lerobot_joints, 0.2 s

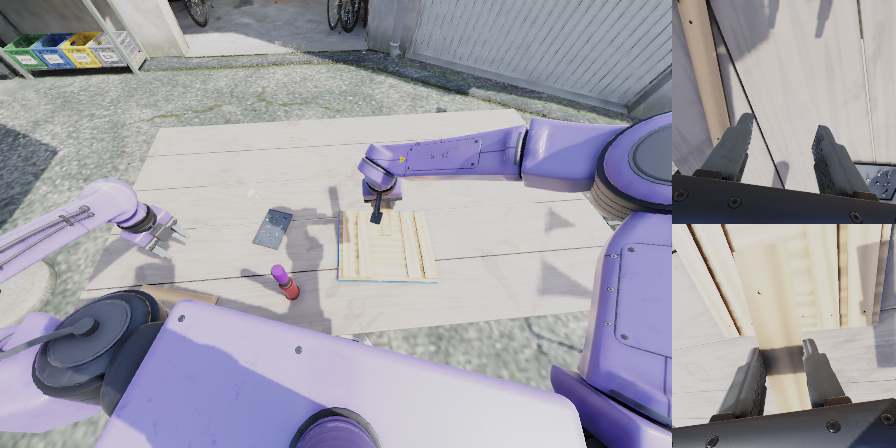R joints 119 7 51 96 80 73 -132, 512 -33 938, 26 -17 -95, -16 96 -21, 37. L joints 75 120 86 125 -69 -86 -69, 274 512 898, 0 1 -100, 99 -16 0, 58. Torso joints 767. Base. Camera 116 15 1467, 49 11 -86, 22 -97 0
{"right_j1.pos": 119.0, "right_j2.pos": 7.0, "right_j3.pos": 51.3, "right_j4.pos": 95.8, "right_j5.pos": 80.5, "right_j6.pos": 73.4, "right_j7.pos": -131.8, "right_grip.pos": 39, "left_j1.pos": 75.1, "left_j2.pos": 120.0, "left_j3.pos": 86.3, "left_j4.pos": 125.3, "left_j5.pos": -69.0, "left_j6.pos": -85.6, "left_j7.pos": -68.7, "left_grip.pos": 62, "t1.pos": 767.0, "forward.pos": 0.0, "left.pos": 0.0, "turn_left.pos": 0.0}

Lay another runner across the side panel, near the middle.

{"right_j1.pos": 116.4, "right_j2.pos": 9.2, "right_j3.pos": 52.6, "right_j4.pos": 92.5, "right_j5.pos": 85.0, "right_j6.pos": 75.8, "right_j7.pos": -128.8, "right_grip.pos": 29, "left_j1.pos": 75.1, "left_j2.pos": 120.0, "left_j3.pos": 86.3, "left_j4.pos": 125.3, "left_j5.pos": -69.0, "left_j6.pos": -85.6, "left_j7.pos": -68.7, "left_grip.pos": 62, "t1.pos": 767.1, "forward.pos": 0.0, "left.pos": 0.0, "turn_left.pos": 0.0}
